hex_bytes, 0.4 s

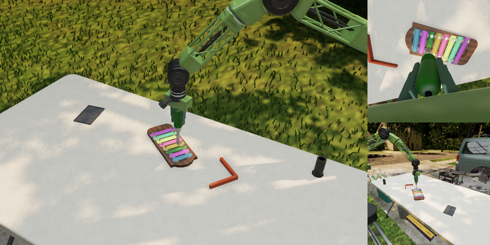R -16 959 1312, 0 100 0, -82 0 57, 35. Base. Camera 1123, 1 59 81, 100 -1 0

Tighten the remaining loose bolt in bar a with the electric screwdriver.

9B28D57DC800800800CE0800800800
